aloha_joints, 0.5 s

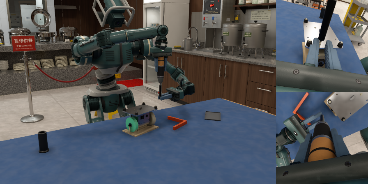R joints 105 -5 -86 70 -77 97 92, 433 105 333, 1 0 -100, -26 -97 0, 36. L joints 24 46 -37 93 -48 63 -88, 430 114 167, 0 -99 -13, -100 0 0, 13. Torso joints 402. Base. Camera 1632 -723 590, -84 48 -26, 50 87 -1
[0.416, 0.798, -0.645, 1.624, -0.831, 1.094, -1.544, 0.12, 1.836, -0.094, -1.504, 1.230, -1.345, 1.694, 1.610, 0.33, 0.402, 0.000, 0.000, 0.000]

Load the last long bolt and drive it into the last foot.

[0.413, 0.805, -0.634, 1.618, -0.818, 1.107, -1.550, 0.12, 1.846, -0.094, -1.495, 1.222, -1.330, 1.710, 1.603, 0.28, 0.403, 0.000, 0.000, 0.000]
